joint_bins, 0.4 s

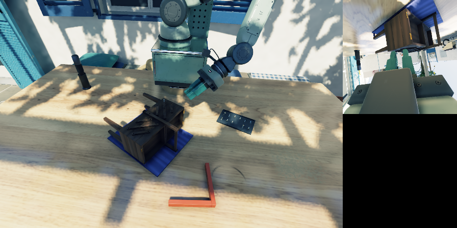R joints -83 55 -38 133 -33 30 -31, 292 64 149, 35 -72 -60, 90 44 0, 15. Camera 816 61 502, -74 -9 -66, -14 99 1

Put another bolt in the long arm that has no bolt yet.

146 102 160 130 117 80 104 52
